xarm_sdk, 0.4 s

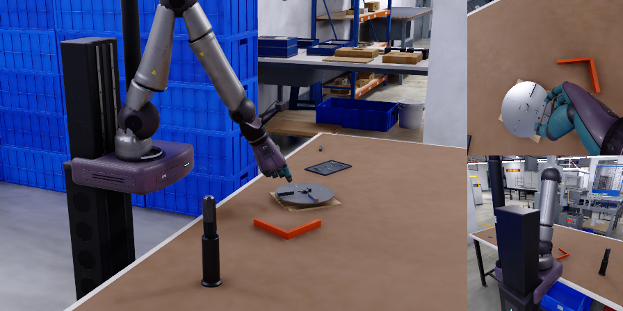R 402 236 110, 1 73 -68, 66 -51 -54, 30, tips 14 16 124, 15 78 126, 6 45 63, -10 43 56, -22 42 51. Base. Camera 1053 -1382 682, -43 85 -29, 89 45 -1
arm.set_servo_cartesian([402.5, 236.5, 110.2, -141.4, -29.4, 30.9])
arm.set_gripper_position(266)
arm.move_thumb(14.3, 16.3, 124.3)
arm.move_index(15.1, 77.8, 125.5)
arm.move_middle(6.1, 44.7, 62.6)
arm.move_ring(-10.0, 43.2, 55.8)
arm.move_little(-21.7, 41.7, 51.2)
base.move(0.0, 0.0, 0.0)

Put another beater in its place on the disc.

arm.set_servo_cartesian([403.5, 305.7, 99.3, -156.2, -41.1, 34.8])
arm.set_gripper_position(134)
arm.move_thumb(15.4, 31.2, 121.6)
arm.move_index(16.4, 62.8, 123.4)
arm.move_middle(6.1, 44.8, 62.5)
arm.move_ring(-10.1, 43.5, 55.6)
arm.move_little(-21.3, 41.7, 51.2)
base.move(0.0, 0.2, 0.0)
